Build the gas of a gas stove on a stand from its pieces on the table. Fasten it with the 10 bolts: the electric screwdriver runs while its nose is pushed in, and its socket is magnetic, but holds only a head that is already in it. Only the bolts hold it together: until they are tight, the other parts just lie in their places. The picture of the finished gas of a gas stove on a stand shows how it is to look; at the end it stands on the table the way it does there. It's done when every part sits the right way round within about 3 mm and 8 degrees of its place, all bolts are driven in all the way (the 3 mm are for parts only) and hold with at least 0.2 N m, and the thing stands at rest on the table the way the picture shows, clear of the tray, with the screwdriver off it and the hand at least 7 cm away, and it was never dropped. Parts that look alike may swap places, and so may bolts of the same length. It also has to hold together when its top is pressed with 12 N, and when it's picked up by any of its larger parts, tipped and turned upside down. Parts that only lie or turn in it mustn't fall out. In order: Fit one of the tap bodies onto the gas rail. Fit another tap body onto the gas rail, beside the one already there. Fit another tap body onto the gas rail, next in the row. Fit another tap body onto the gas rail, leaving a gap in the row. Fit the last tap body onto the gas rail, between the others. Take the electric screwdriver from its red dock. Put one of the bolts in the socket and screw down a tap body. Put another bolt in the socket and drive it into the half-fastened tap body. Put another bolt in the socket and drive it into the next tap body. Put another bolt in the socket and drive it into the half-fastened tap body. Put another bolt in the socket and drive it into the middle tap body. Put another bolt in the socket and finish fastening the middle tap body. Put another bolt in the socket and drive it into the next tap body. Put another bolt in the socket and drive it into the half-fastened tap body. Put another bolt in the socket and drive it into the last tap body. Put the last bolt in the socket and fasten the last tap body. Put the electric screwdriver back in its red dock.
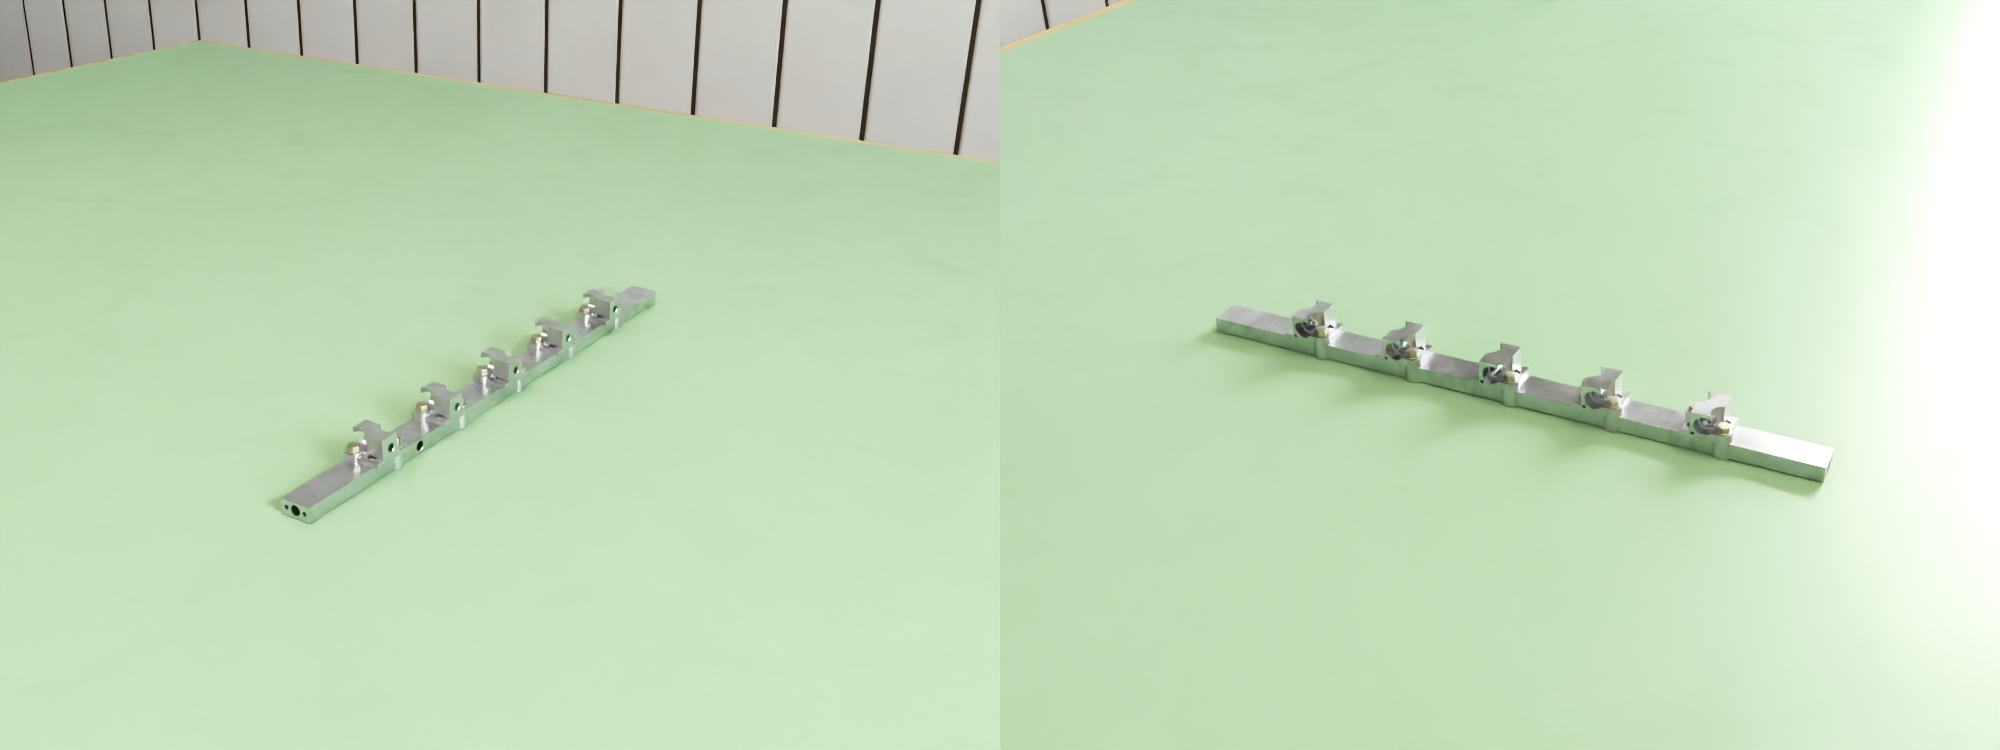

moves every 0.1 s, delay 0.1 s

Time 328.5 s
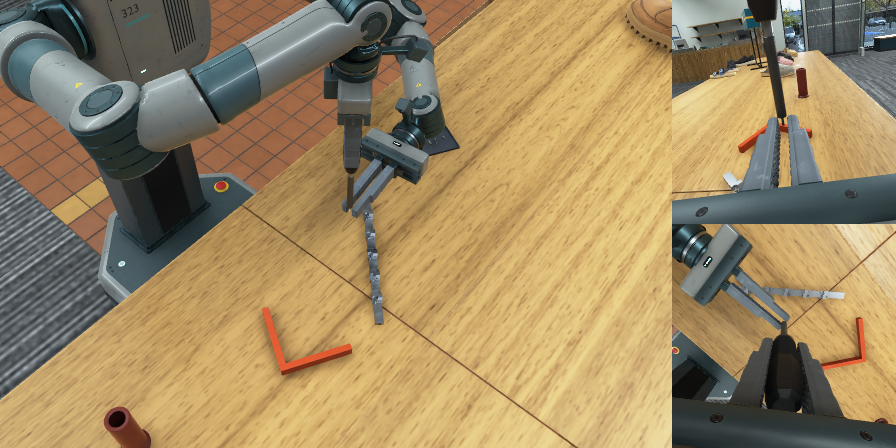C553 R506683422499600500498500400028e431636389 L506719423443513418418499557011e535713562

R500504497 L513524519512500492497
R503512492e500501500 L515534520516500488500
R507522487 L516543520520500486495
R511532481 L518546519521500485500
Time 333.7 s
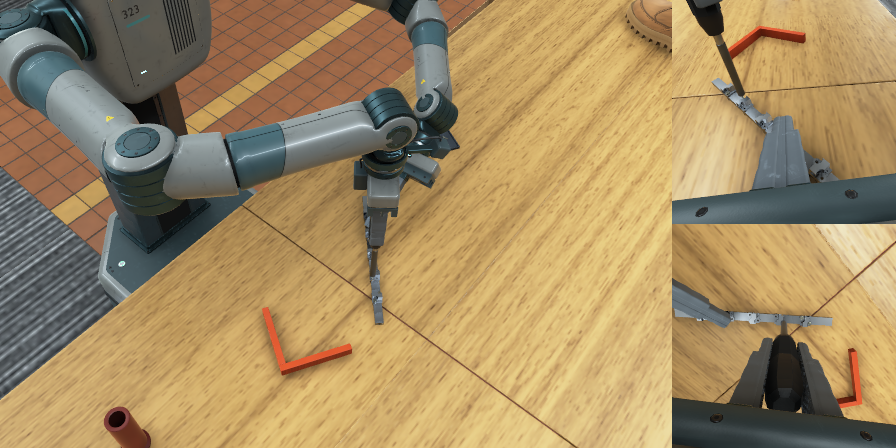C553 R518717408500600500498500400028e435653389 L517746434452553430418499557000e542698565

R498502501
R499503501
hold
hold
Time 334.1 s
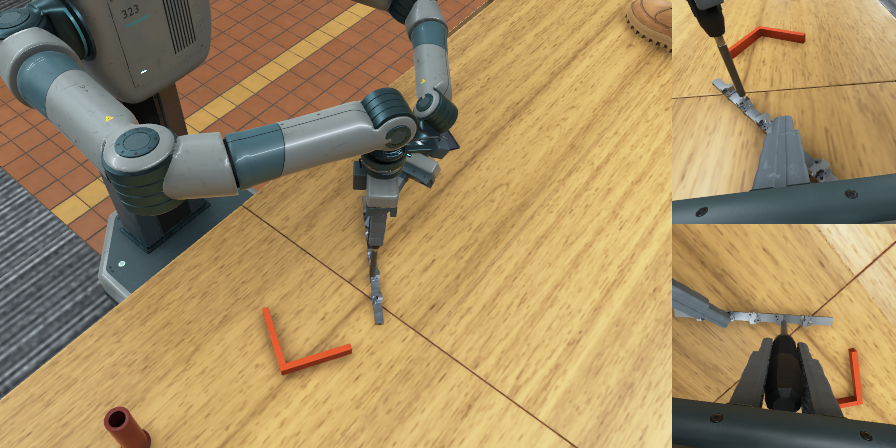C553 R518717408500600500498500400028e435654389 L517746434452553430418499557000e542698565

hold
hold
hold
hold
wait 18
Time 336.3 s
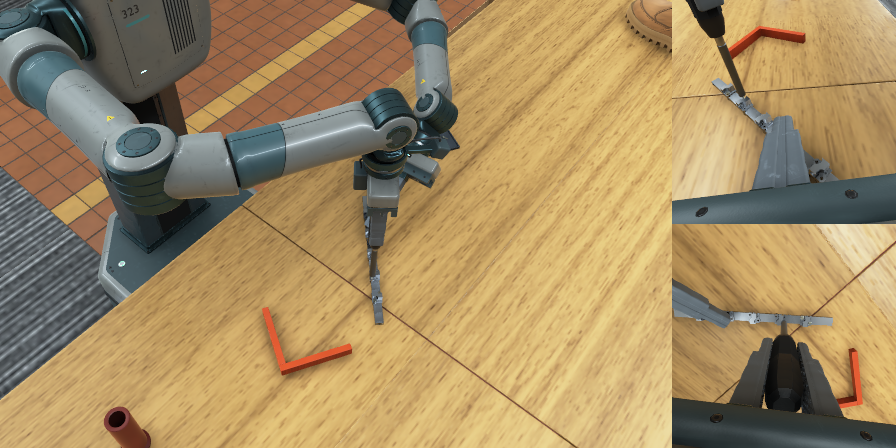C553 R518717408499600499498499400028e435654389 L517746434452553430418499557000e542698565

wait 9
R499501500
R501500500
R500500500
R499501501
R496500500
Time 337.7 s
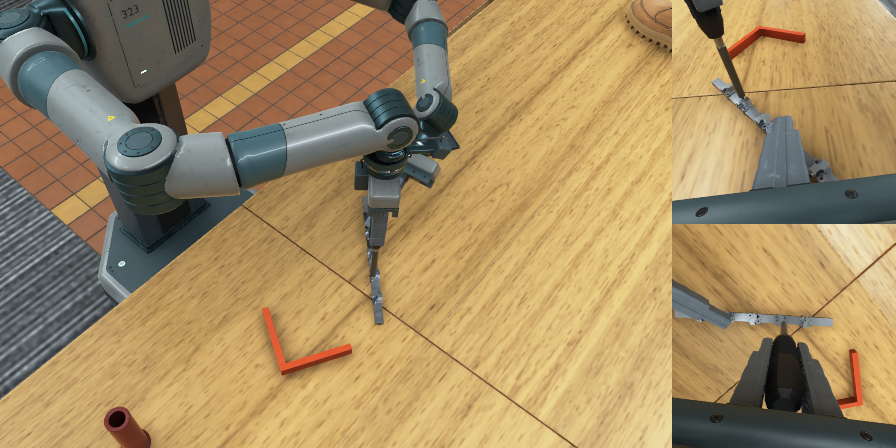C553 R518718408499600500498500400028e436654389 L517746434452553430418499557000e542698565

R496498499
R498498499
R501498499
R501499500
